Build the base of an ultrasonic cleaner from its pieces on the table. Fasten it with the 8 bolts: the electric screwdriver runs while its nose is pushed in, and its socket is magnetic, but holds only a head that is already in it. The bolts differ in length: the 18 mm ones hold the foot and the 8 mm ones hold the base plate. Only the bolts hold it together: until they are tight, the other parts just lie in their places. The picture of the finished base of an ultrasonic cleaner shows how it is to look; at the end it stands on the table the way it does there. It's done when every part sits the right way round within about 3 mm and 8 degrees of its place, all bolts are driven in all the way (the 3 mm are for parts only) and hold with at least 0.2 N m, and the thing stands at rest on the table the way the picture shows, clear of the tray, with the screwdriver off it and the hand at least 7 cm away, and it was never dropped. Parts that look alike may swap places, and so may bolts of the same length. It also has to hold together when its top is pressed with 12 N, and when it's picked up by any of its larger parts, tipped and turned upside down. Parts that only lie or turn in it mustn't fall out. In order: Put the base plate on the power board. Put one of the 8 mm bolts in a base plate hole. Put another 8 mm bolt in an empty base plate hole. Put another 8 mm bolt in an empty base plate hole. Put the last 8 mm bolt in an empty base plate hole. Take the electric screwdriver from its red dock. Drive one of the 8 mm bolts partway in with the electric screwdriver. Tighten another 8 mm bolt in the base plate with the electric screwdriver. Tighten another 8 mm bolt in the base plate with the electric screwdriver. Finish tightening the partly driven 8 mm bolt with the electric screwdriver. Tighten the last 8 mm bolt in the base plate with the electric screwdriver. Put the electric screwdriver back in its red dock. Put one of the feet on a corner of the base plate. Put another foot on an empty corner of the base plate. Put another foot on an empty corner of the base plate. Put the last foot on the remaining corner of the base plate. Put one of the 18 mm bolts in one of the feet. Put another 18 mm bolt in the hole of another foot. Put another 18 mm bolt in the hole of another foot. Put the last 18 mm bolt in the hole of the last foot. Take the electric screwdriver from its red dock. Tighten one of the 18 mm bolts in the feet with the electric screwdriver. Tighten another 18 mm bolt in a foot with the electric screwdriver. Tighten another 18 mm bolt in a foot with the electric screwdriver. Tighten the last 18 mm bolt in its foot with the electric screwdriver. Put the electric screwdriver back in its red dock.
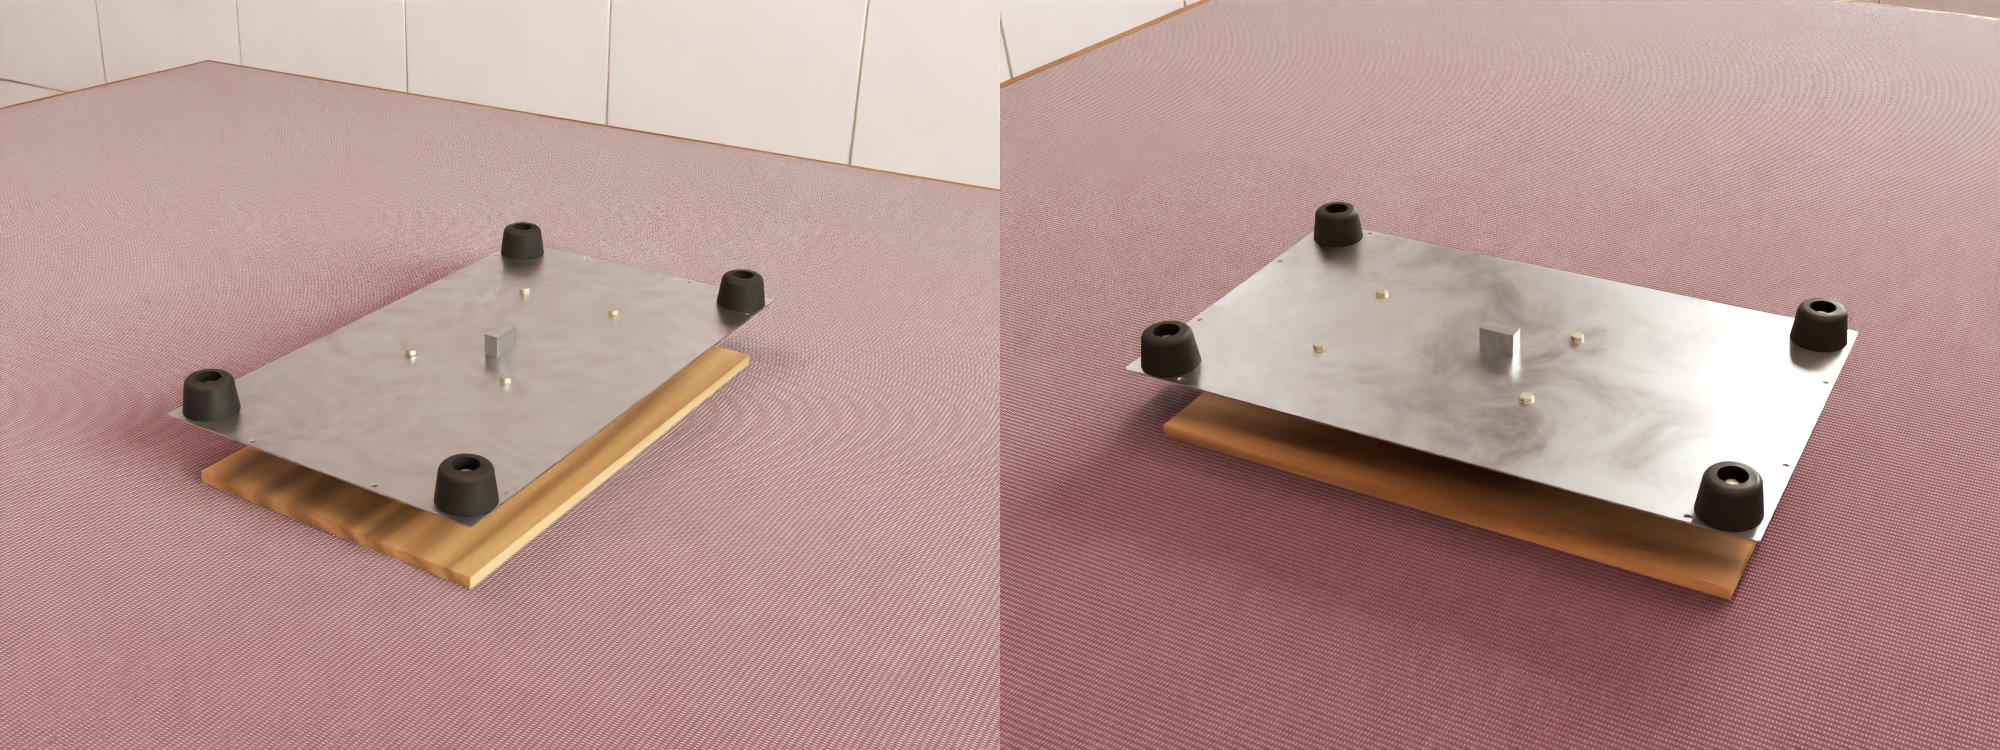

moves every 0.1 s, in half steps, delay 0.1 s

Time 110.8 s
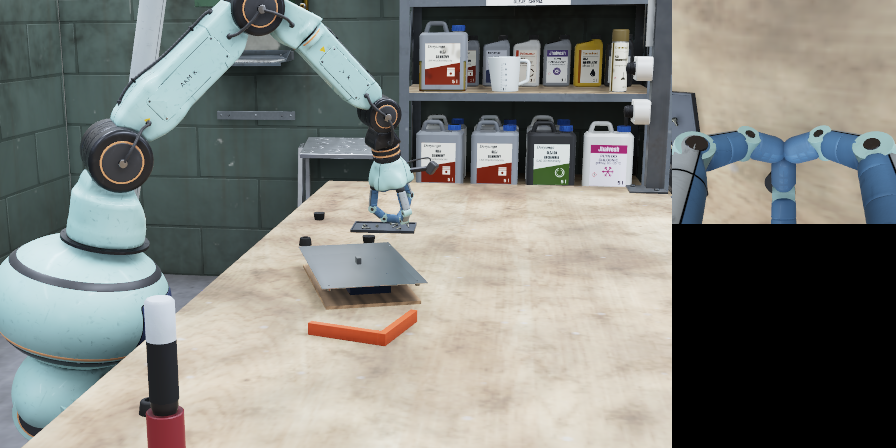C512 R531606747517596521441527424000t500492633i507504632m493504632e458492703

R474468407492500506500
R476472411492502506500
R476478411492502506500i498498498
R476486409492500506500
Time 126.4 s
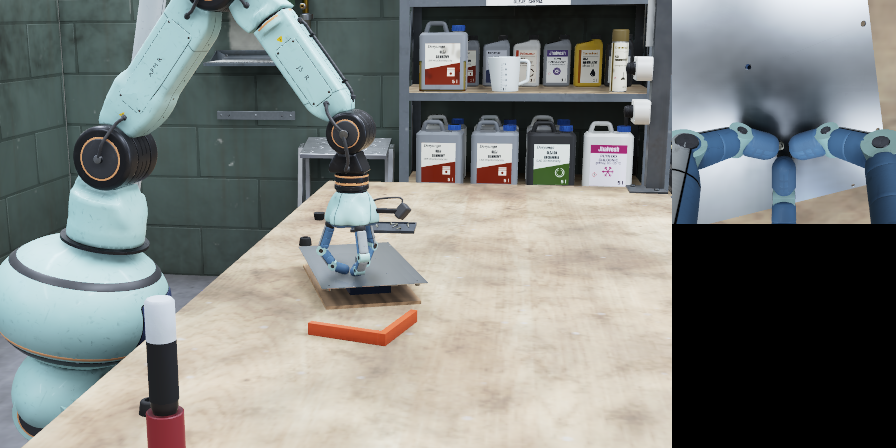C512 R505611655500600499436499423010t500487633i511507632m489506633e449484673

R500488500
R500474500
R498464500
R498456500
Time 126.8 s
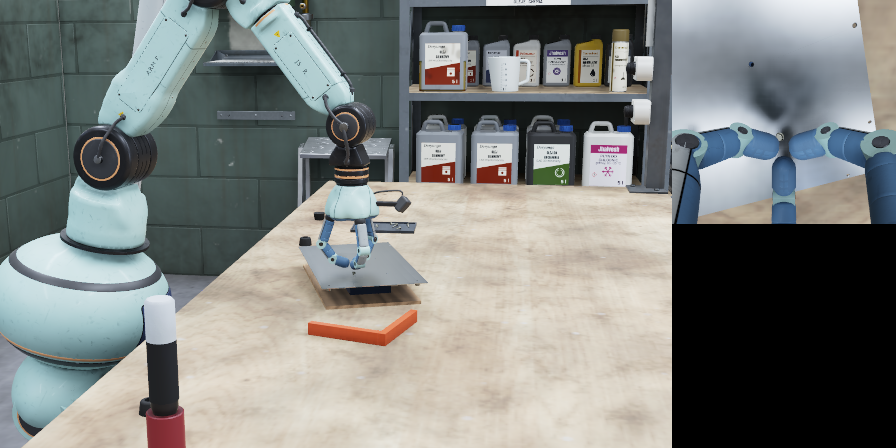C512 R505606655500600499436499423010t500487633i511507632m489506633e445482674

R500458500
R500468500
R500484500
R500494500
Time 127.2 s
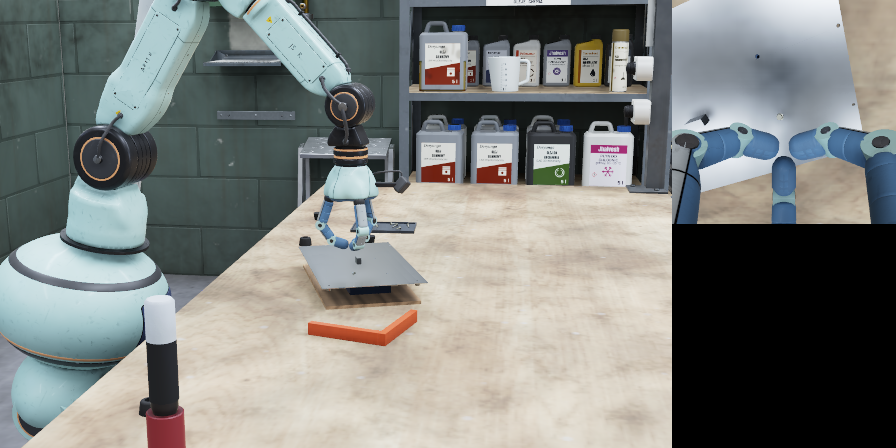C512 R505599655500600499436499423010t500487633i511507632m489506633e442480675

R500498500
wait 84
Rt500497500i502501500m497502500
R502500508500498500500
R507498520500496500500
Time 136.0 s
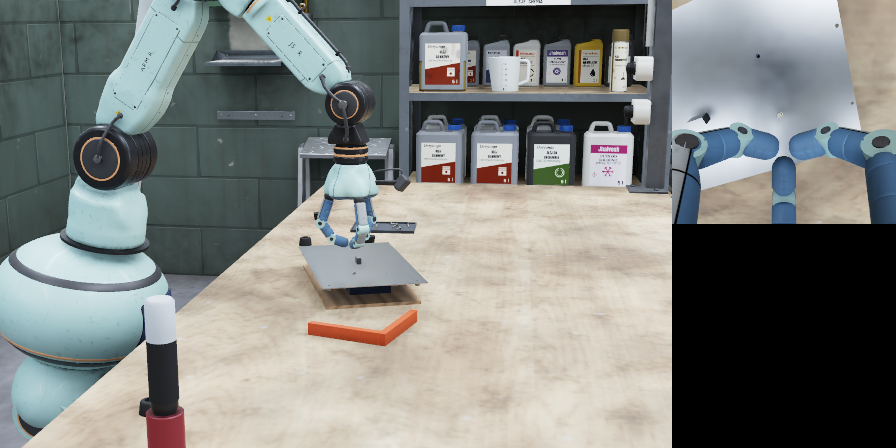C512 R505599655500600499436499423012t500486633i512507632m488507633e441480675

R510498540500490500500
R513500559500484500500
R516500579500482500500
R520500591500480500500
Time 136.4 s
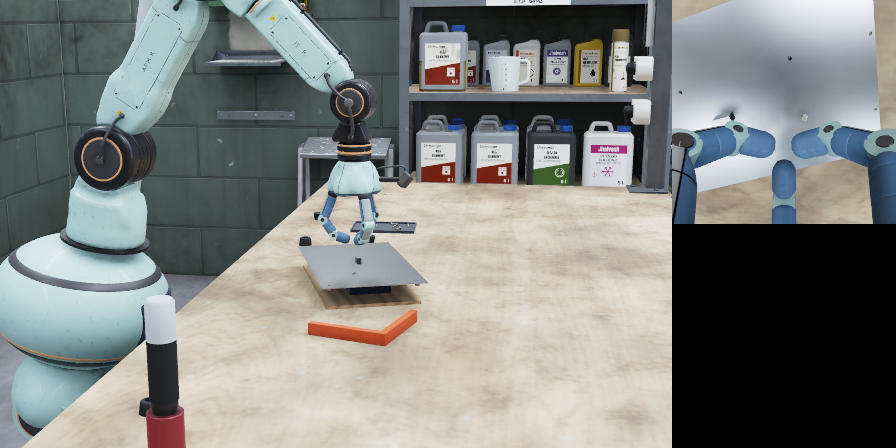C512 R507598666500600499443499418016t500484633i513508633m486508633e442480679

R520500595500476500500
R520502595502476500500
R518502593502478500500
R520500593502478500500
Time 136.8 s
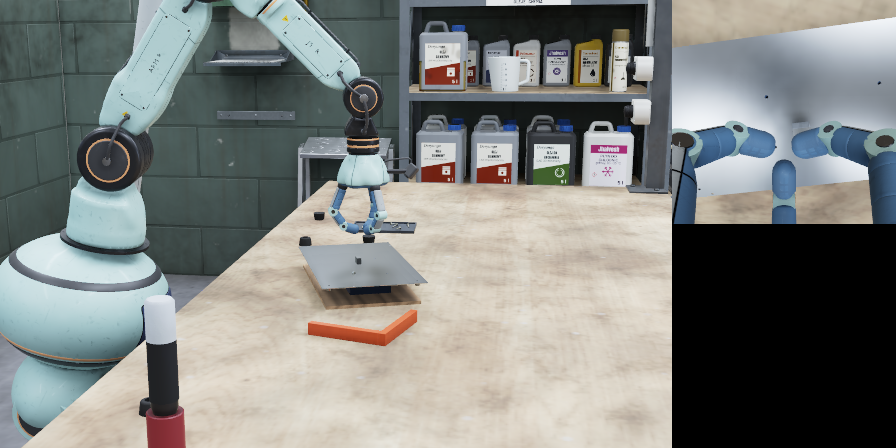C512 R512599689500600498459499409016t500484633i513508633m486508633e445481685

R520500597502476500500
R520500595502478500500
R520502597502478500500
R520502593500476500500
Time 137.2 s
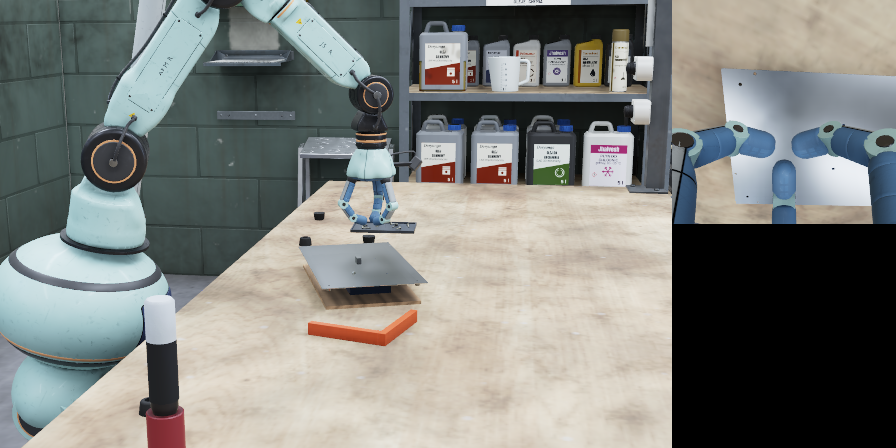C512 R516599707500600499474499403016t500484633i513508633m486508633e450484692

R518502589500476500500
R516504589502478500500
R518508589502478500500
R518512593502478500500
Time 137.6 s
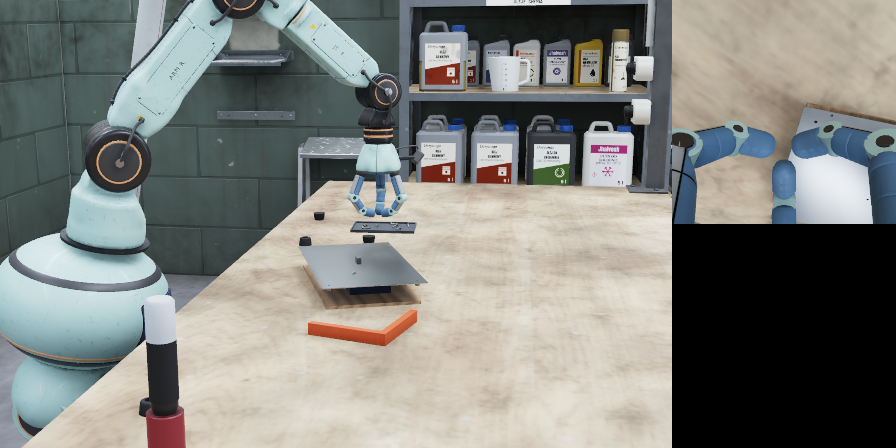C512 R521599727500600498491498400016t500484633i513508633m486508633e455489700

R518516593502478500500
R518518595502478500500
R520522593502478500500
R520526595502478500500
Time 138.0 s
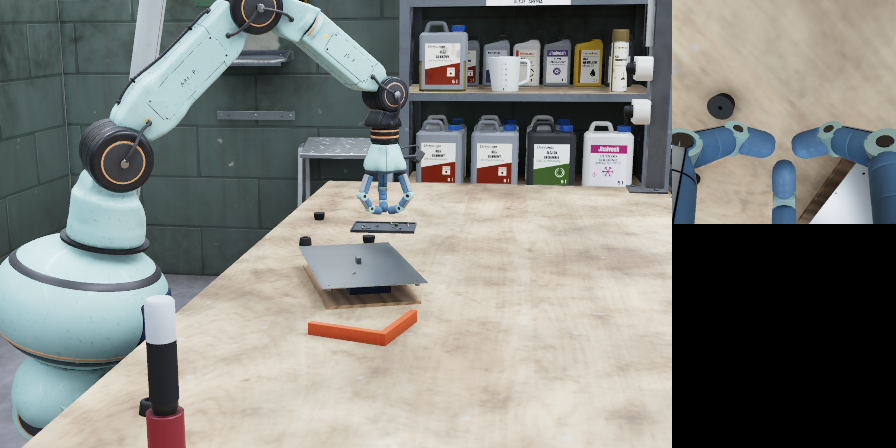C512 R525603748500600499508499400016t500484633i513508633m486508633e461498711

R520526593500478498500
R520524595500476498500
R520522595502476500500
R520520593502478500500
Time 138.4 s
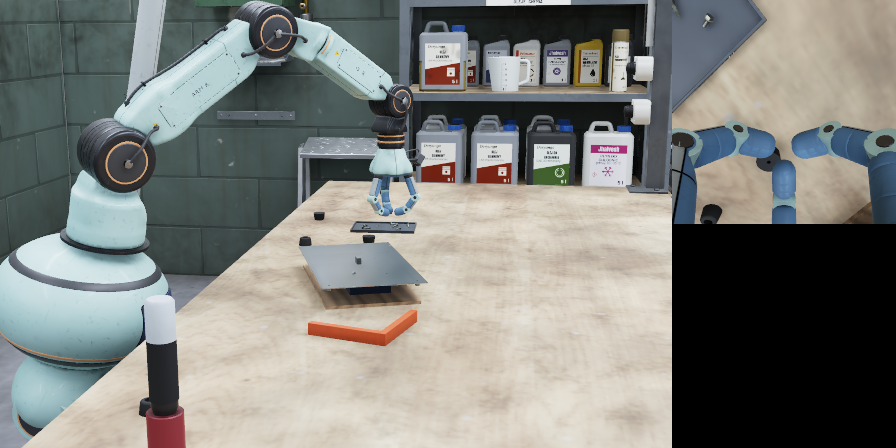C512 R529608769500600498525498403016t500484633i513508633m486508633e466511724

R518520583502480498500
R515520569502484498500
R510514548502488500500
R507508530502492500500
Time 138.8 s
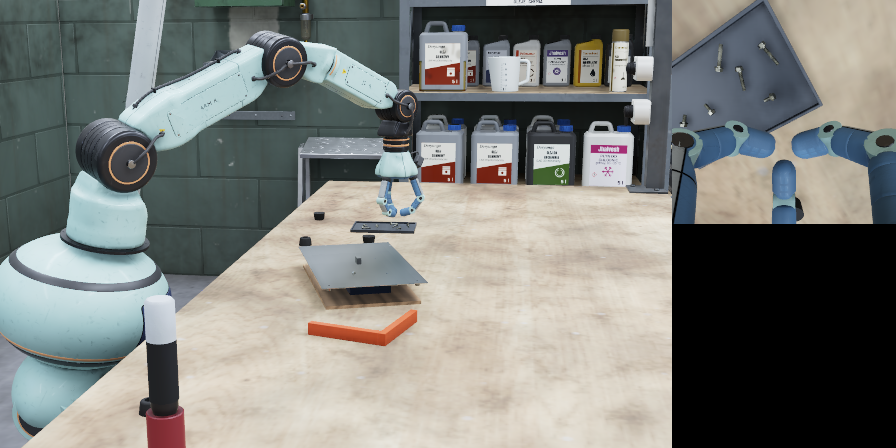C512 R533612785500600499538499408016t500484633i513508633m486508633e469524734

R505504516
hold
hold
hold
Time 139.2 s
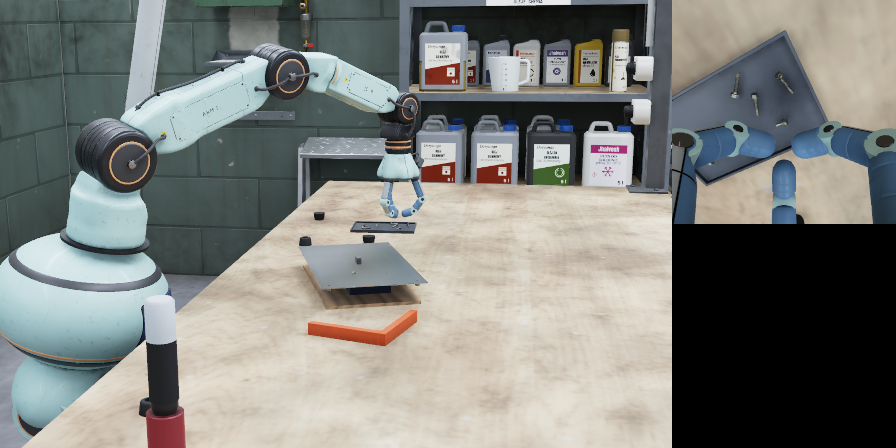C512 R534613788500600499541499409016t500484633i513508633m486508633e469526735

hold
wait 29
R500502502
R502508502500498500500
R504518504
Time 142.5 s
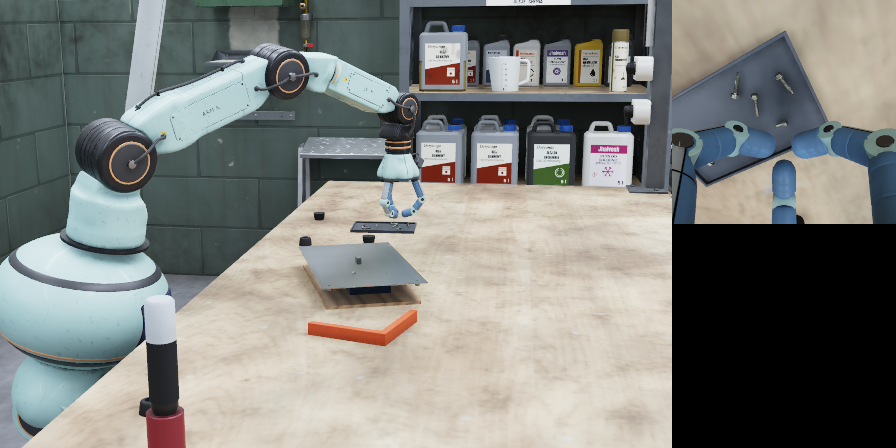C512 R534614788500600499541499409016t500484633i513508633m486508633e469527735

R506528506498496500500
R506530506
R504528504
R504520500
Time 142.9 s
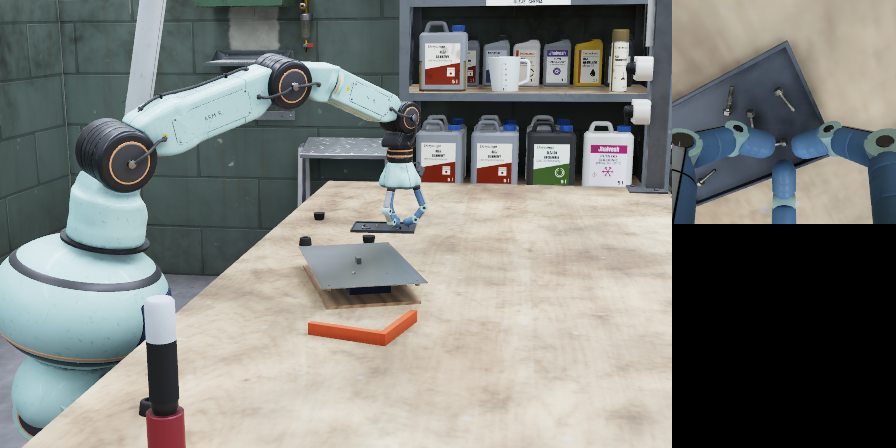C512 R535620789500600498543498410016t500484633i513508633m486508633e470533737

R502512500
R500504500
hold
hold
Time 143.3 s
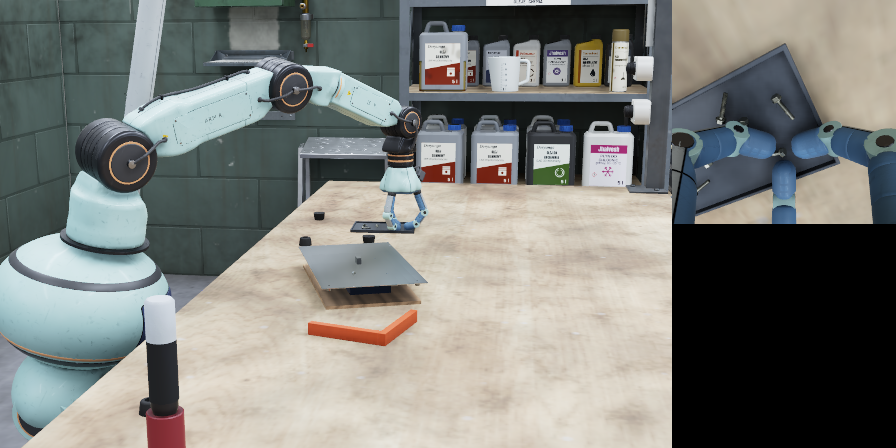C512 R535621789500600499543499410015t500484632i513508633m486508633e471533737

hold
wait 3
R500502500
R500504500t500499501
hold
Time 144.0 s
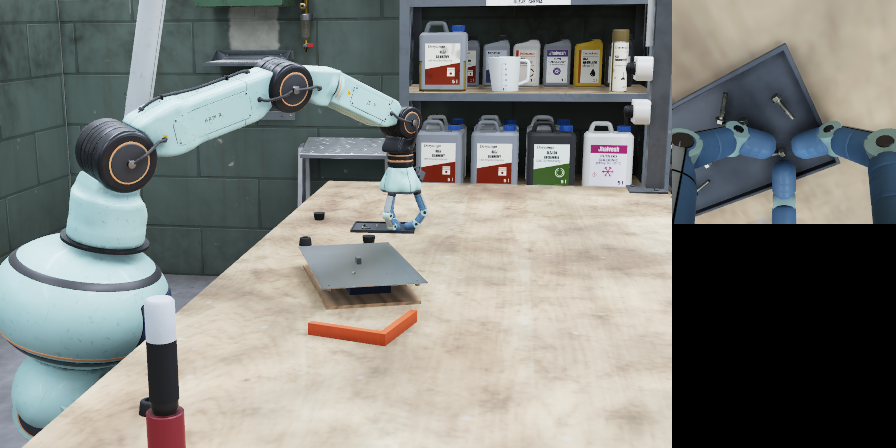C512 R535621789500600499543499410015t500485632i513508632m486508633e471533737

hold
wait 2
Rt500503501i497498500m503498500
Rt500504500i496498500m504497500
Rt500505500i496498500
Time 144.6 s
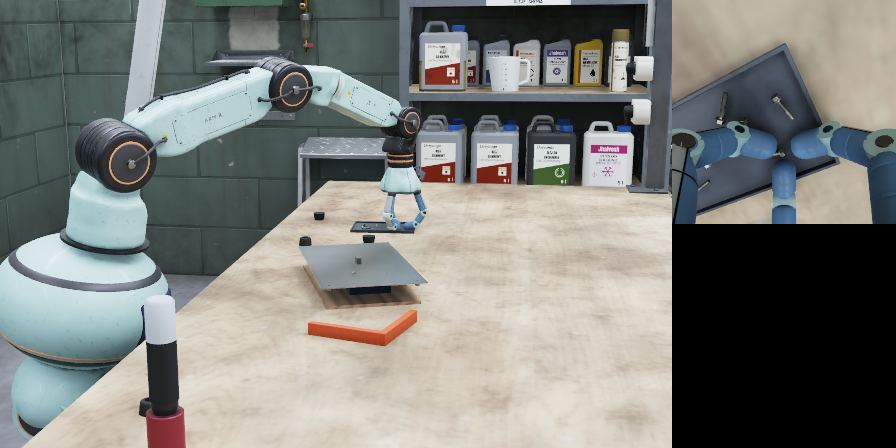C512 R535621789500600499543499410010t500487632i511506632m488507633e471533737

Rt500504500i496498500m504498500
Rt500504500i496498500m504498500
Rt500504500i496498500m504498500
Rt500500501i500500501m501500500
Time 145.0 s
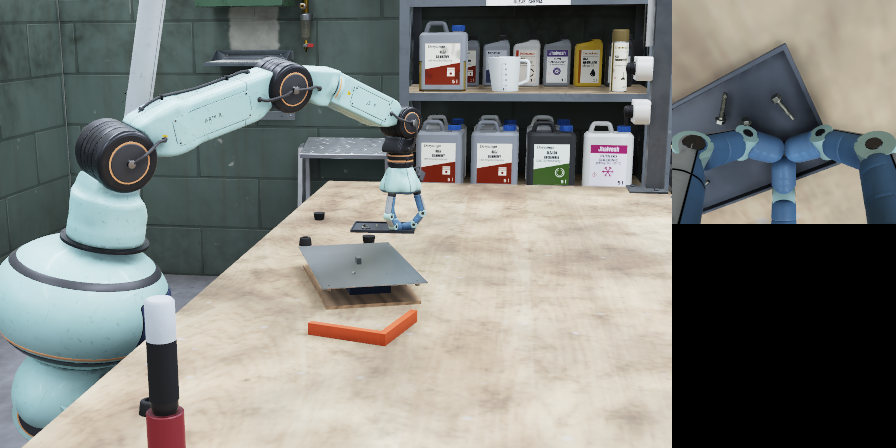C512 R535621789500600499543499410002t500492632i508504633m492505633e471533737

Rt500501499i498499498m502499498
Rt500502497i495497495m505497495
R500502500i495497496m505497496
R500498500t500503498i495497497m505497497
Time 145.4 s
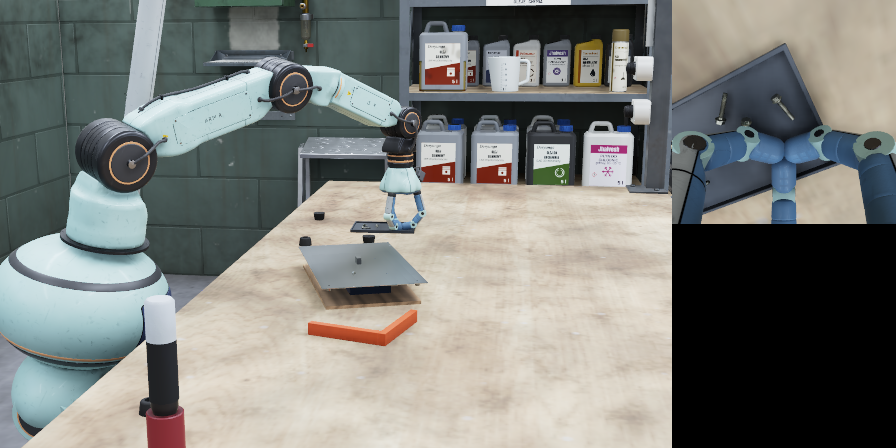C512 R535621789500600498543498410001t500492631i507504631m492504631e471533737

R500494500t500503499m504498498
R500490500
R500484500
R500478500
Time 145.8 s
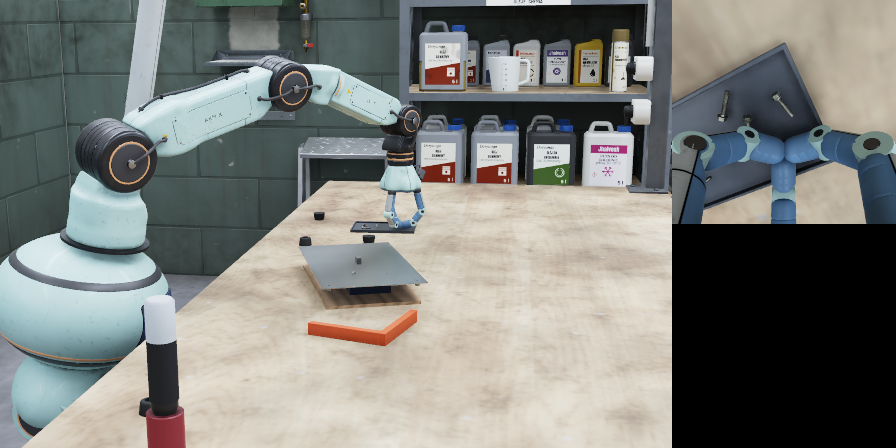C512 R535619789500600498543498410000t500492632i507504632m492504632e470532737

R500478500i495497496
R500482500
R500490500
hold
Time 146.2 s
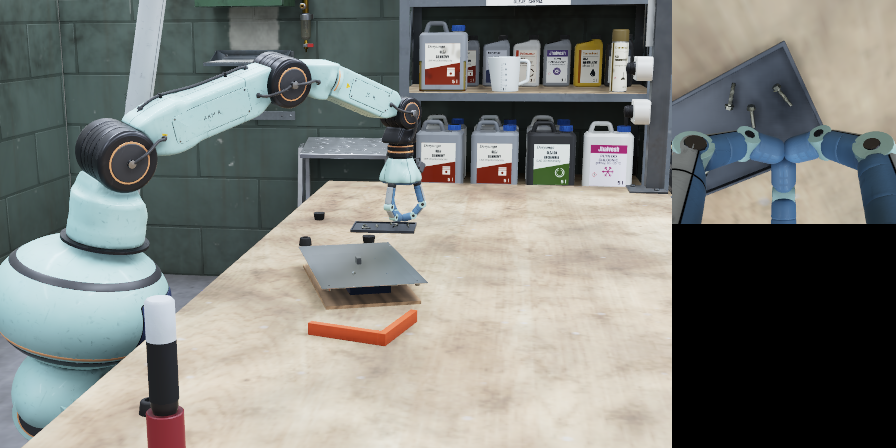C512 R535616789500600499543498410000t500492632i507504632m492504632e470531736

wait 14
R500498498
R499492488
R501486472502502500500
R502484450502506500500
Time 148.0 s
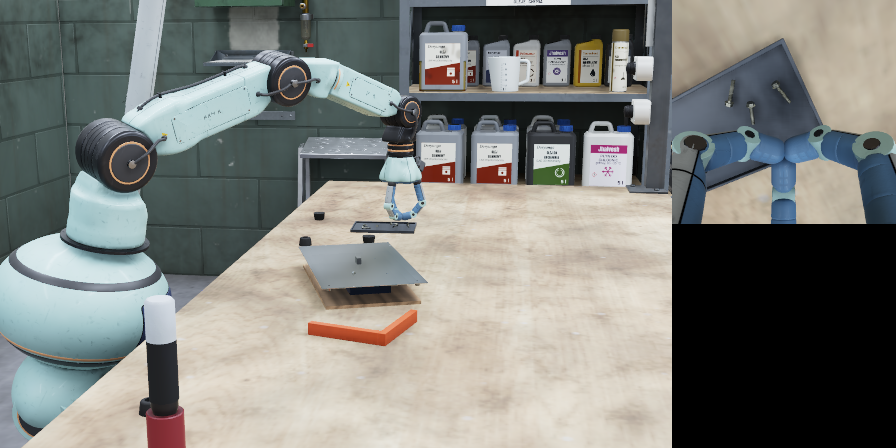C512 R535615788500600499542499409000t500492632i507504632m492504632e470527734

R503488430500508500500
R502502420500510500500
R503518424500510500500
R501532442
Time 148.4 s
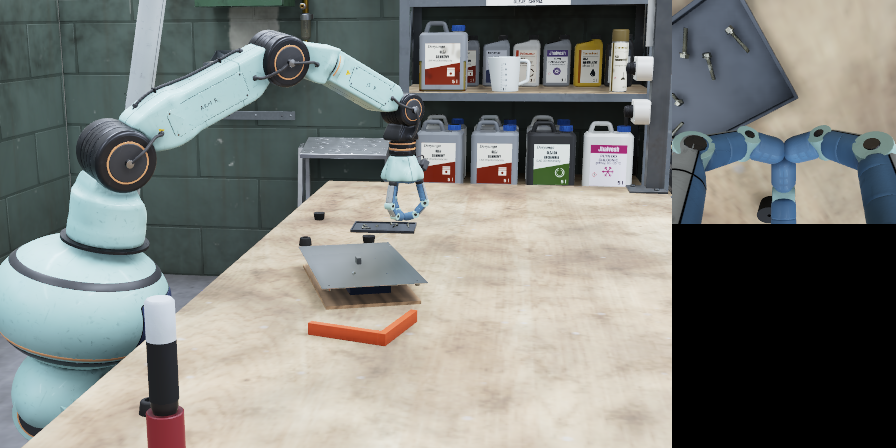C512 R535614772501600500537499407000t500492632i507504632m492504632e470517725

R500538460498504500500
R499532478
R500522492
R500512500
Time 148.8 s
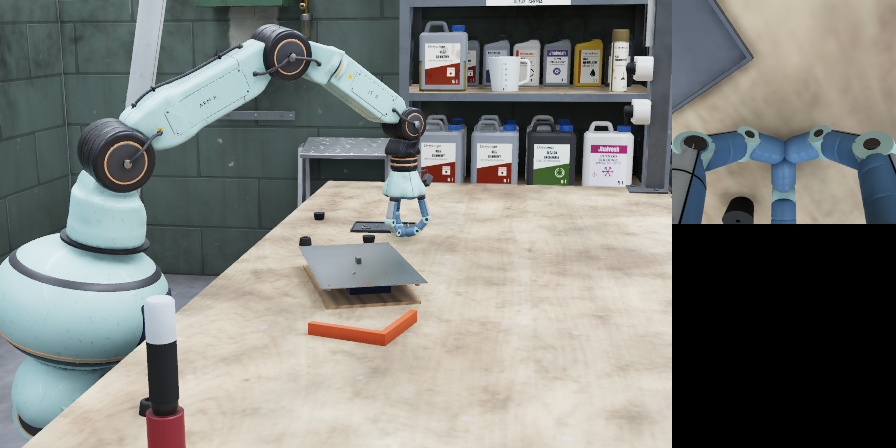C512 R535621765501600499534499406000t500492632i507504632m492504632e471517723

R500506502
Rm504499498
Rt500502499i496497497m503499499
Rt500501500i499499500m501500500
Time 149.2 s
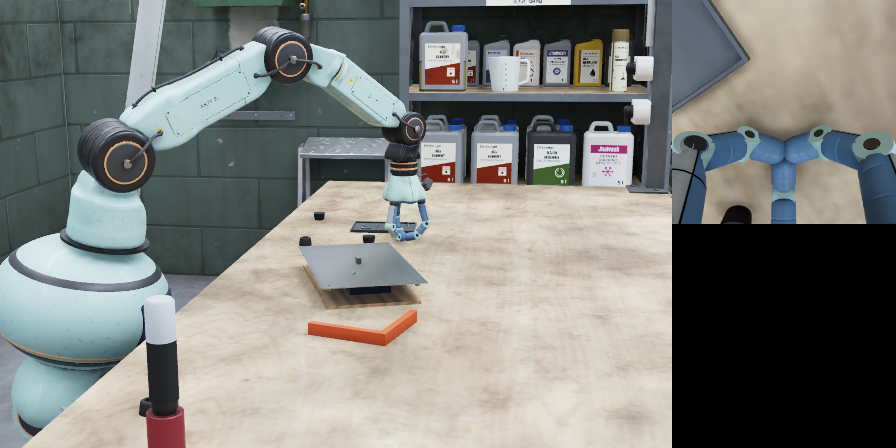C512 R536622765501600499534499406000t500492632i507504632m493504632e471518723

Rt500498500i501501500m499501500
Rt500496500i503502500m497502500
Rt500493500i506504500m494503500
Rt500494500m494503500
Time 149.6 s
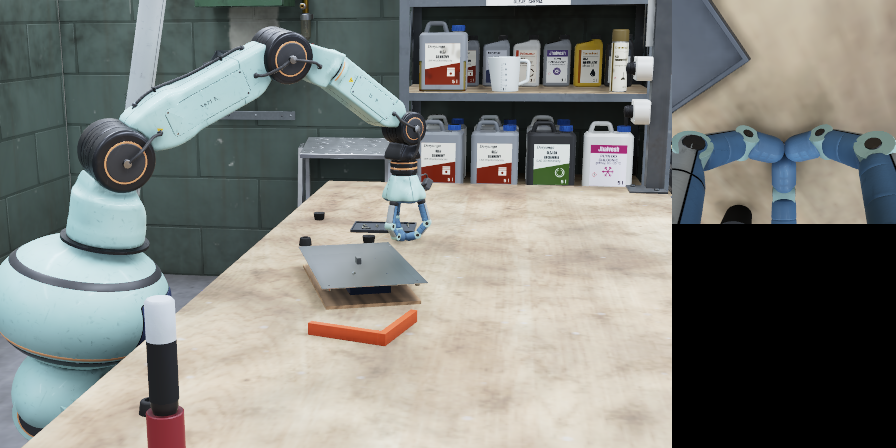C512 R536622765501600499534499406005t500489632i509505632m491505632e471518723

Rm496502500
hold
Rt500499501
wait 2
R500496500
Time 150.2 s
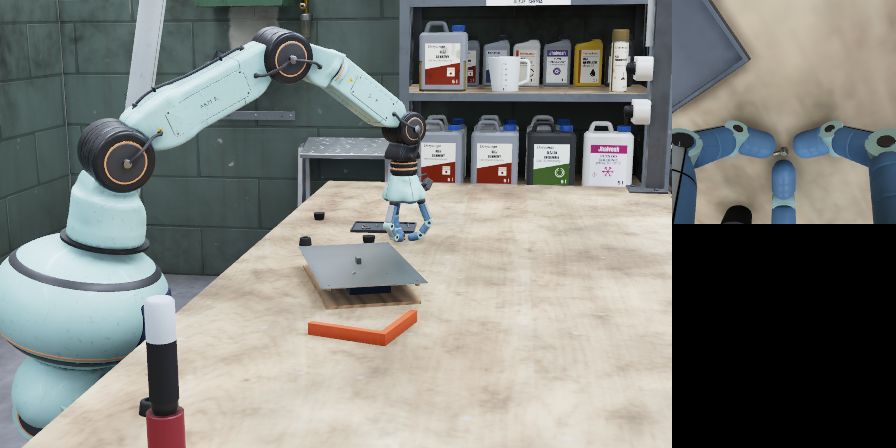C512 R535622765501600499534499406016t500484633i514508633m486508632e471518723

R500490500500496502500t500501500i499499500m501500501
R502484498502486504500
R504484498502474508500
R506484498505460512500
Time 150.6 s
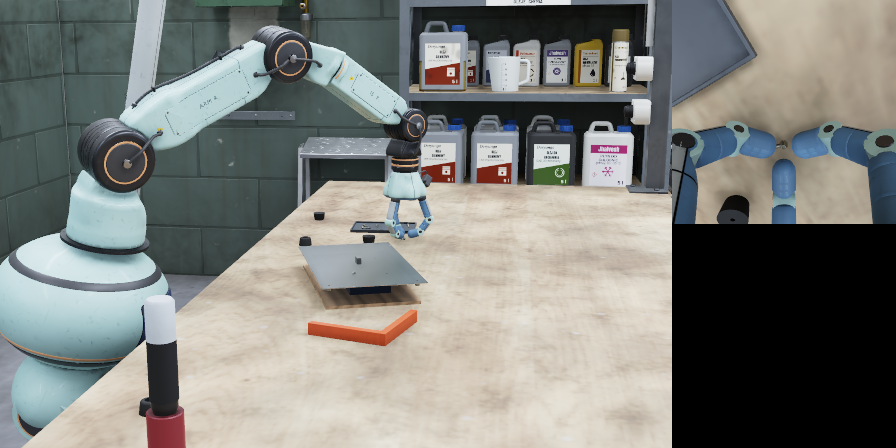C512 R536619765498600500544501410014t500485633i513507633m487508633e472518722

R508486498507448516500
R508488496509440518500
R508490496513438517500
R508490496515438519500
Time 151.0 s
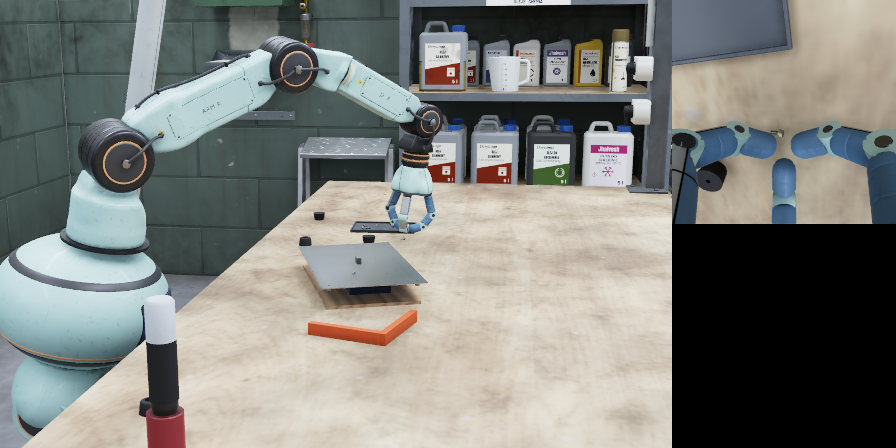C512 R537616764485599502576513436014t500485633i513507633m487508633e475525722

R508492496517438519500
R508494498517446515500
R506494498515456511500
R504496496510468508500
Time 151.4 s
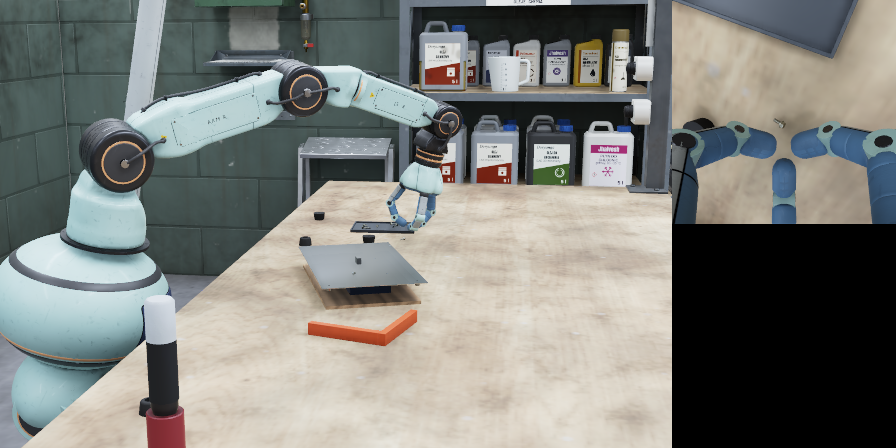C512 R538614763471596504592529474014t500485633i513507633m487508633e480536722

R502500498506482506500
R500500500504492504500
hold
hold
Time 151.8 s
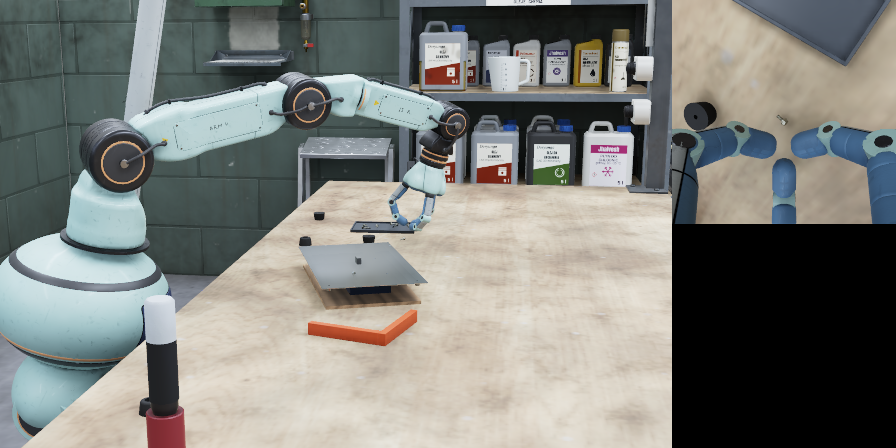C512 R538614763468595505593532483014t500485633i513507633m487508633e481540722

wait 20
R498502502
R496508504
R492516506
R486524509498502500500
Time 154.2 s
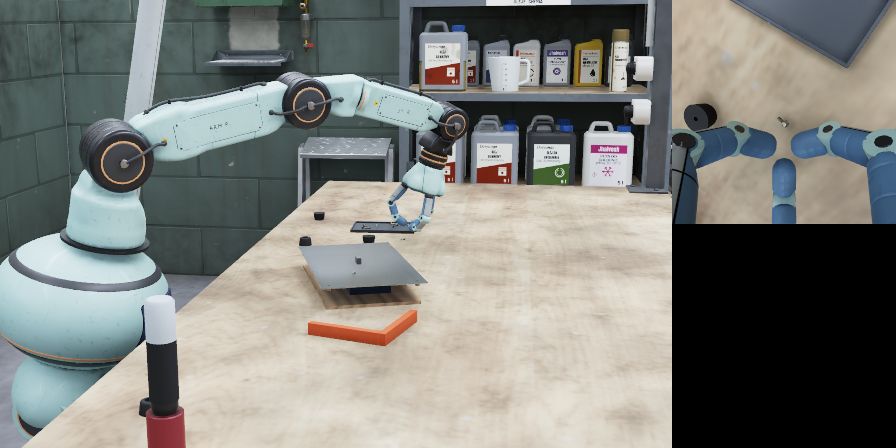C512 R538615764468595505593532483014t500485633i513507633m487508633e481540723

R484526509
R490524506
R496518502
R500512500
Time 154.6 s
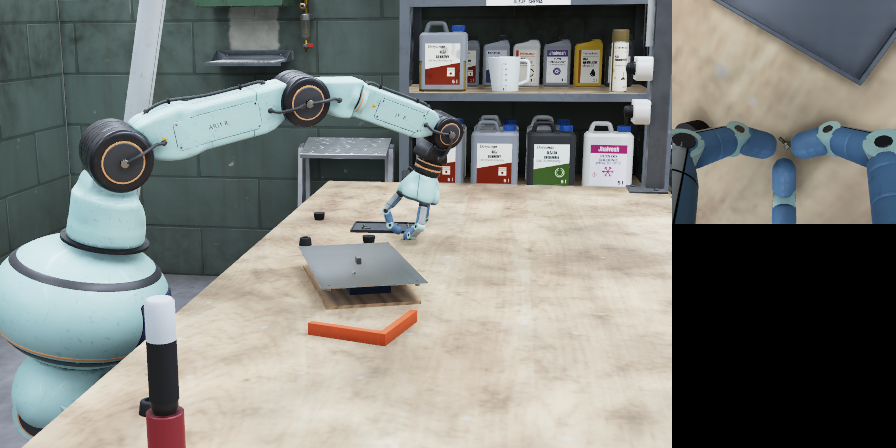C512 R535621765468595505593532482014t500485633i513507633m487508633e480540723

R500506500
Ri500501500
Rm500501500
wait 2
Ri501502501
Rt500502500i499500501m502500501
Rt500505500i496499501m504498501
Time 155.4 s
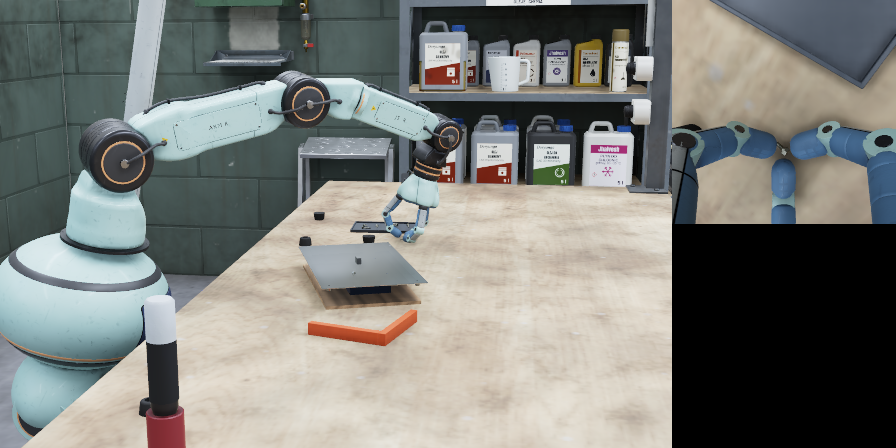C512 R535621765468595505593532482013t500485633i513507632m487507632e480540723

Rt500505500i496498501
Rt500505500i496498500m504498500
Rt500505500i496498500m505498500
Rt500505500i496498500m505498500
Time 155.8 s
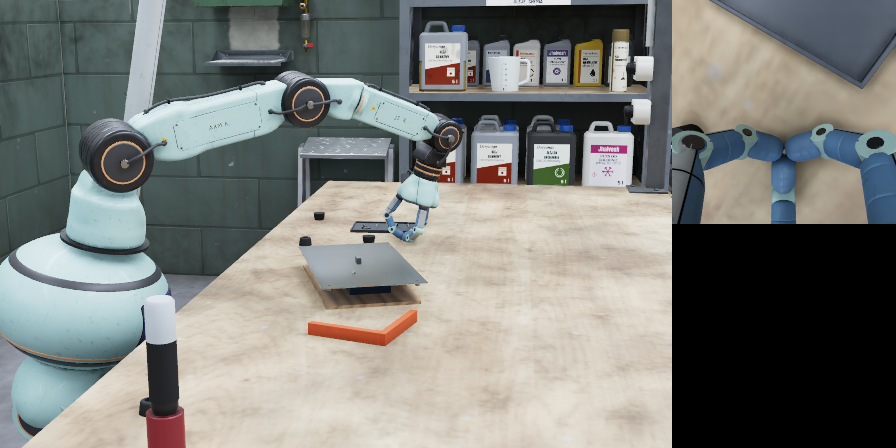C512 R535621765468595505593532482002t500491633i508504632m492504633e480540723

Rt500500499i499500500m501500500
Rt500501498i497498497m503498497
Rt500501498i496498496m503498496
hold
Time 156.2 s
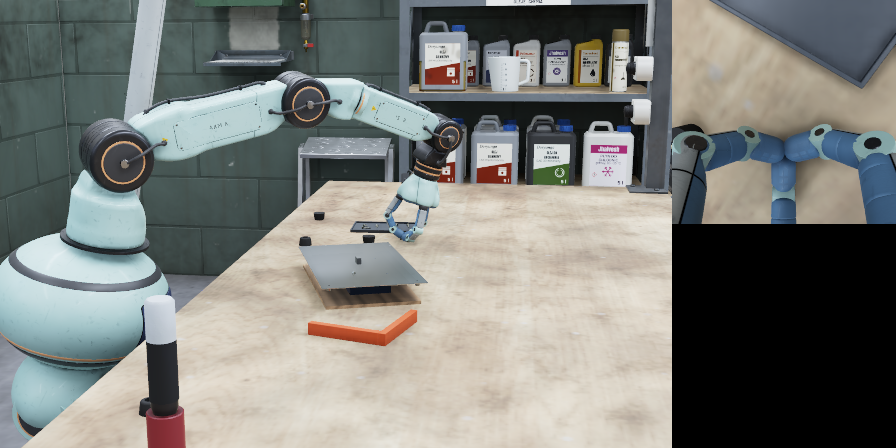C512 R535621765468595505593532482001t500492632i508504632m492504632e480540723

Rm503499498
hold
Rt500501500
hold
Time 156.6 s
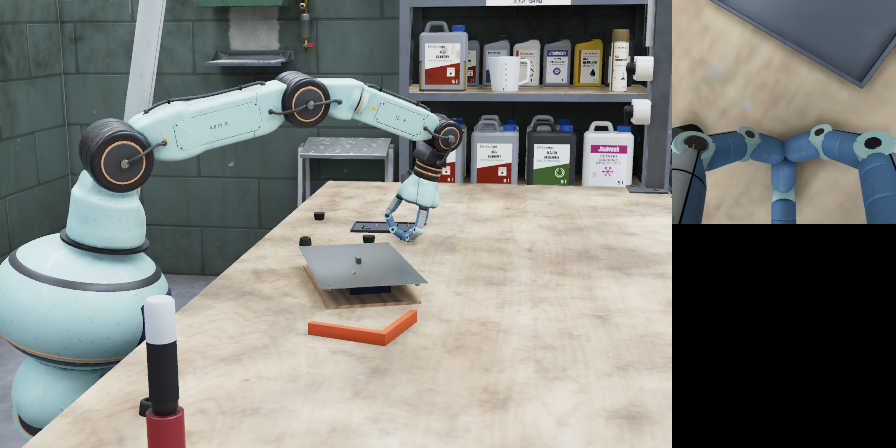C512 R535621765468595505593532482001t500492632i508504632m492504632e480540723

hold
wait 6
R500500498
hold
R500496498i495499496
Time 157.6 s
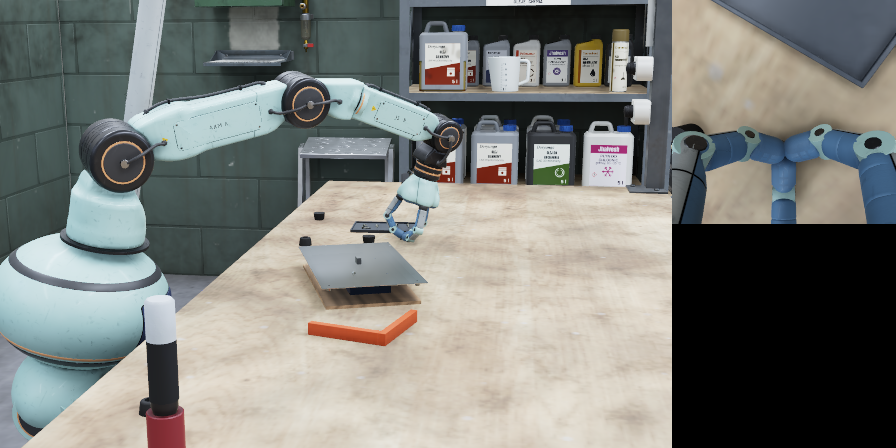C512 R535621765468595505593532482001t500492632i508504632m492504632e480540723

R500490500
R500482500
R500478500i497498498
R502478500
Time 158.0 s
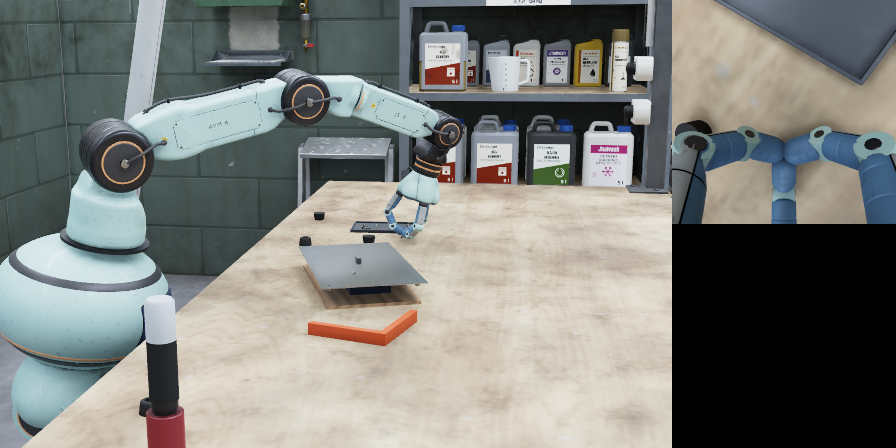C512 R535618765468595505593532482000t500492632i507505631m493504632e480538723

R502482500
R500488500
hold
hold
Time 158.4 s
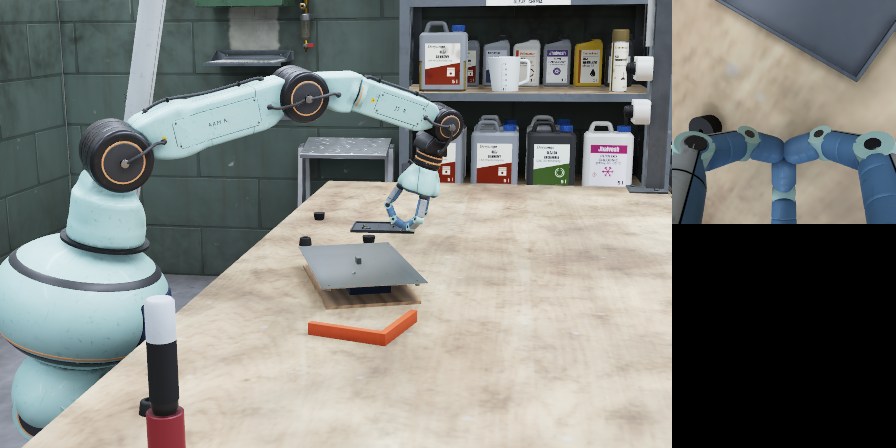C512 R535615765468595505593532482000t500492632i507504631m493504632e480537723

hold
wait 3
R500498498t500502499
R499494488500500498500
R497488472
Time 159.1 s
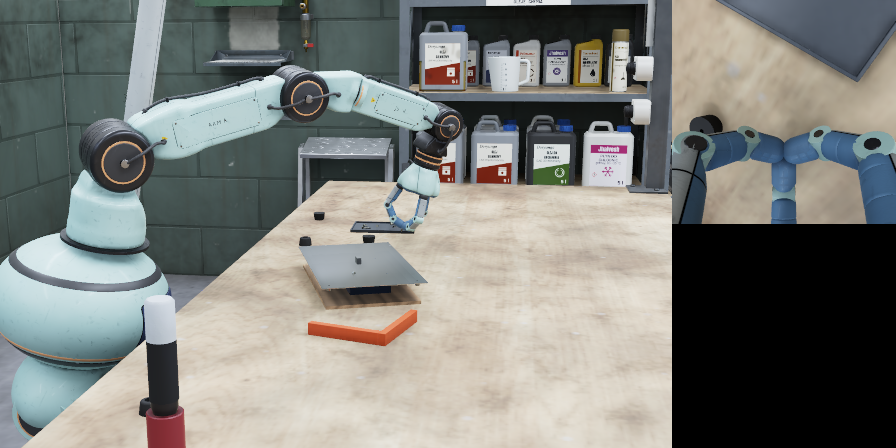C512 R535615765468595505593532482000t500492632i507504631m493504632e479535722

R494478450500500496500
R489470432500500494500
R486462421500500492500
R486458413498500492500
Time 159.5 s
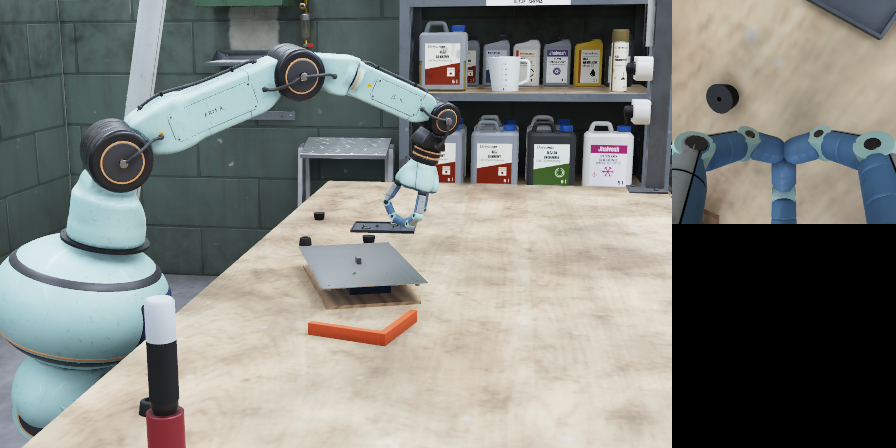C512 R533610752472596505594528482000t500492632i507504631m493504632e476518713

R488458408498500492500
R488464406498500492500
R490470404498500492500m503498498
R490478400498500492500
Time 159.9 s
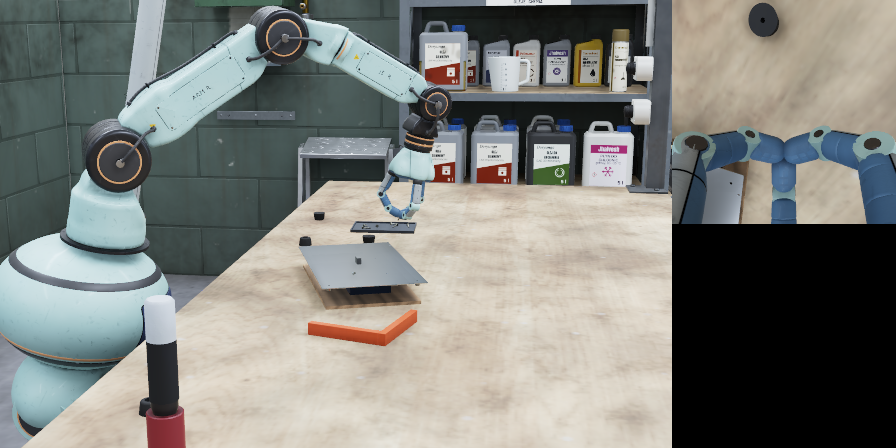C512 R531602732478598504596522482000t500492632i507504631m493504632e469503702

R487486398498500492500
R487494398496498492500
R485498399496498492500t500501500
R486500401498500492500
